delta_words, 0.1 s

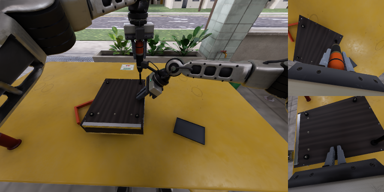R -22 330 328, -65 76 3, 5 0 100, 10. L -21 183 445, 0 100 1, 99 0 16, 34. Base. Head 0 45. Camera 484, 0 71 71, 100 0 0

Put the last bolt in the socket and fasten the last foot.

R right 0 open 1 L left 2 up 1 near 1 tipaway 0 close 10 B500500500 E501500
